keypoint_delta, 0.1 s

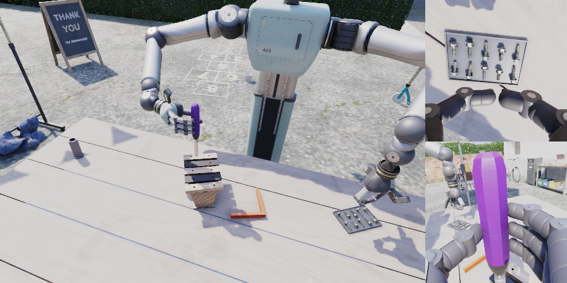R -50 482 724, 78 0 -63, -63 0 -78, 21, tips 0 -21 144, 23 18 146, 0 18 146, -23 18 146. L 560 692 561, 0 100 1, -96 0 -28, 2, tips 0 12 128, 23 -100 132, 0 -8 130, -23 -101 130. Base. Camera 807, 2 61 79, 100 -3 0

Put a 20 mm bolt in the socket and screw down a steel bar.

R500500500490500488509500511t500530485i500482493m500481492r500481492 L510508499496500497505500498t500500501i500497498m500497501r500499499 B500500500
